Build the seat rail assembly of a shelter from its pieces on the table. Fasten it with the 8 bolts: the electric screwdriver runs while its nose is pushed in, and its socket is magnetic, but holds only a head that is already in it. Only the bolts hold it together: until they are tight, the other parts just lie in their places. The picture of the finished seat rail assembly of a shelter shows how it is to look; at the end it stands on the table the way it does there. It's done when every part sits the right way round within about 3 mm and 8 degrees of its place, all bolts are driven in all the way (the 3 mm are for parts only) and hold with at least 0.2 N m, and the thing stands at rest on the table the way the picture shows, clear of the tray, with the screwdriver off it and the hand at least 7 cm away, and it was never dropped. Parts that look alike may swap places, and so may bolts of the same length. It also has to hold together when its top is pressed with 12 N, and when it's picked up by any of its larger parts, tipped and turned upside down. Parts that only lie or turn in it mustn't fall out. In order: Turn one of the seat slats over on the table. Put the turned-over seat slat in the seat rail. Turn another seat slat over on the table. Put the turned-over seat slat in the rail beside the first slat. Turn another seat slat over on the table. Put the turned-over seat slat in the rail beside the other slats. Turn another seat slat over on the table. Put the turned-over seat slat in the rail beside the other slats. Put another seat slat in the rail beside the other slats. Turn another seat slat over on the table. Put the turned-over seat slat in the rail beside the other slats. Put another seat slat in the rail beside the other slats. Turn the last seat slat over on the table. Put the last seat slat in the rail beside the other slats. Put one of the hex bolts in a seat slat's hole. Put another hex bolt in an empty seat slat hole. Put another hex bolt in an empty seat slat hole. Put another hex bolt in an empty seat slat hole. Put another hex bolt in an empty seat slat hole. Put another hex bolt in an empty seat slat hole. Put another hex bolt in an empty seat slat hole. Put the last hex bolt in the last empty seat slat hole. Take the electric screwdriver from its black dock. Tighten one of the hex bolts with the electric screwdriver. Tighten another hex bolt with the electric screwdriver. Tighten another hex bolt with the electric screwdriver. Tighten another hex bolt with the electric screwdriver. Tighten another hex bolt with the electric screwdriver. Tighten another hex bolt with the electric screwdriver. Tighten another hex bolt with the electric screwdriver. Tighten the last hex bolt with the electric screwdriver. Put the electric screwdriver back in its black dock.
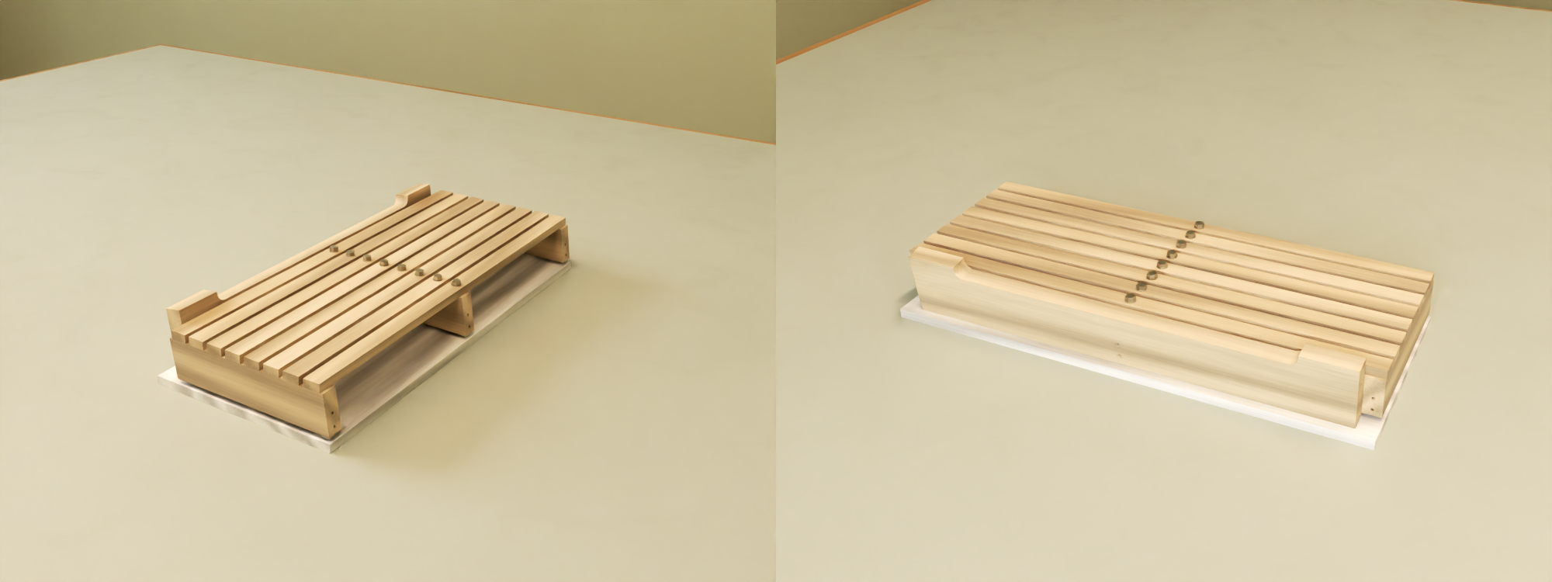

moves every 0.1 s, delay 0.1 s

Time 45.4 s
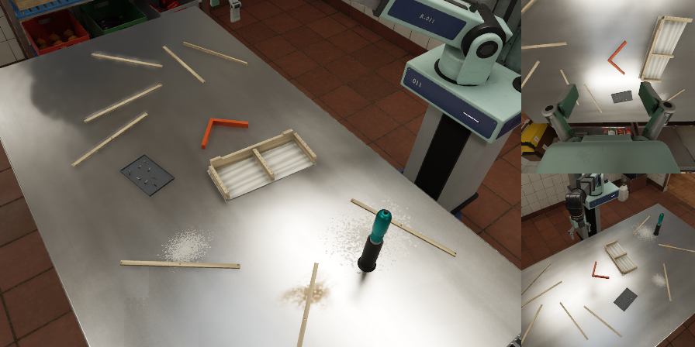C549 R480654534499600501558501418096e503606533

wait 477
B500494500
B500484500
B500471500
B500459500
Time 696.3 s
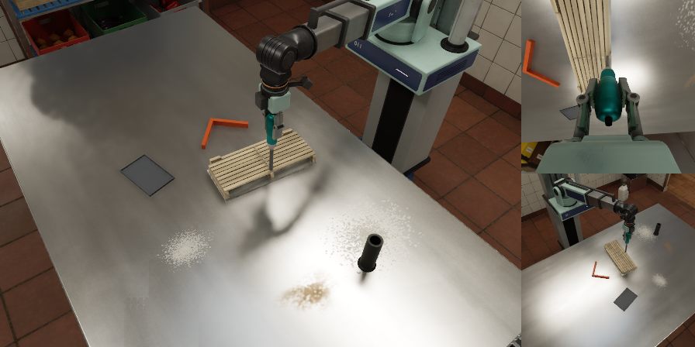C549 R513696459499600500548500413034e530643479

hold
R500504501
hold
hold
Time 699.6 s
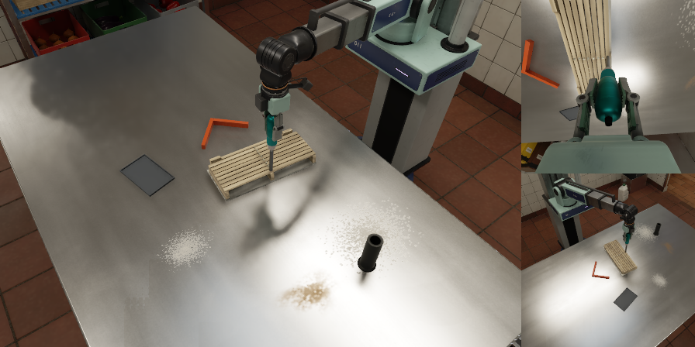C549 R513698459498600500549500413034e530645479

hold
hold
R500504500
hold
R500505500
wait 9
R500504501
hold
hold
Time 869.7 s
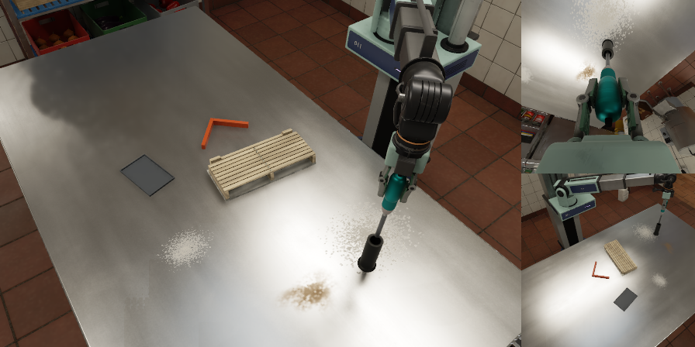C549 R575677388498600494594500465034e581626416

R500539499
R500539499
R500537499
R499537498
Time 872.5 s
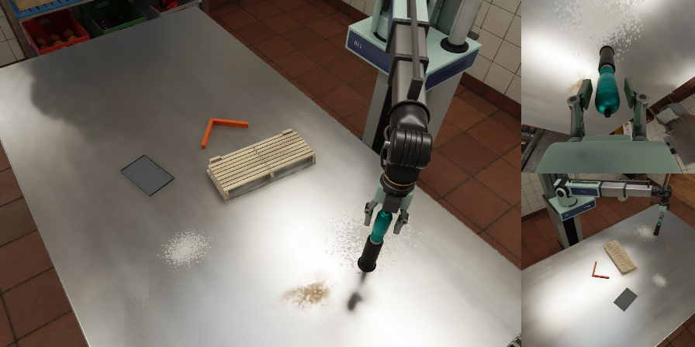C549 R575700387498600494594500466054e581646416

R500452500
R502448500
R502448500
R501452500
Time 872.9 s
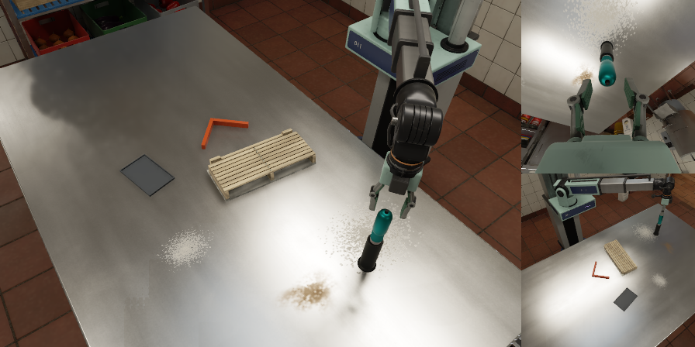C549 R575685387498600494594500466054e581635415

R499459500
R498467501
R498476501
R499484501
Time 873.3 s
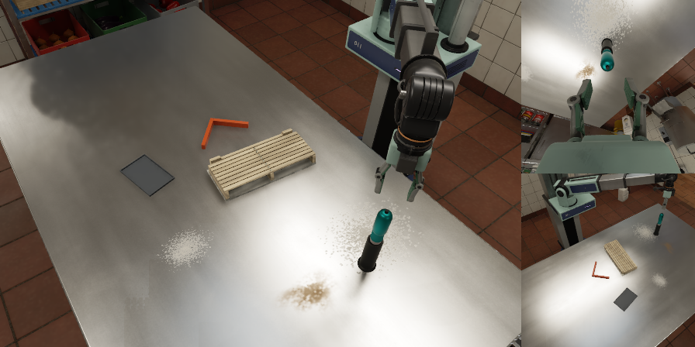C549 R575672388498600494594500466054e581622415

R500492500
hold
hold
hold
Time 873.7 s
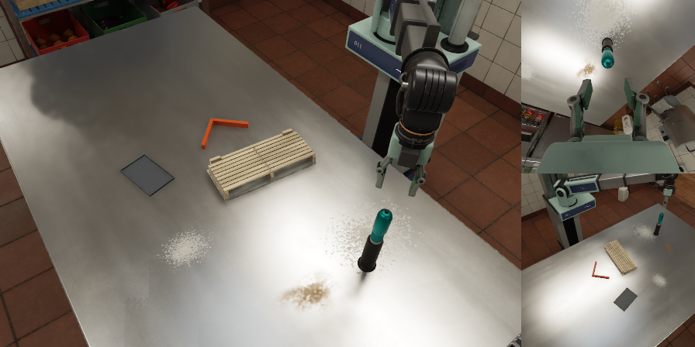C549 R575669388498600494594500466054e581619415

hold
hold
hold
hold
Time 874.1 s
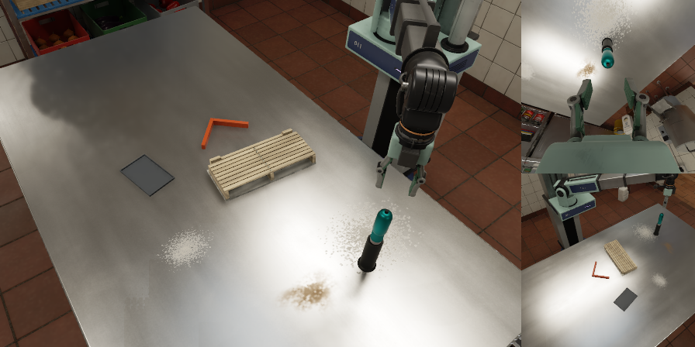C549 R575669388498600494594500466054e581618415

hold
hold
hold
hold
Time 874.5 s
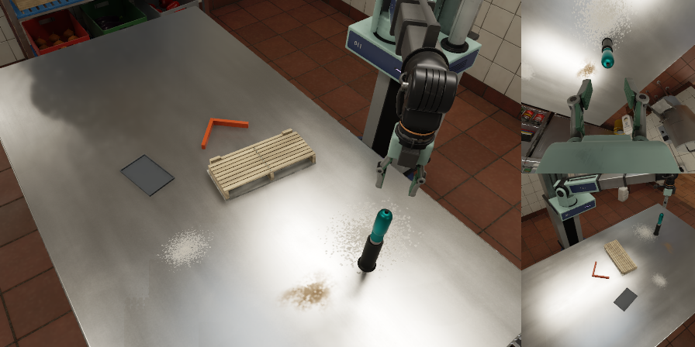C549 R575669388498600494594500466054e581618415

done
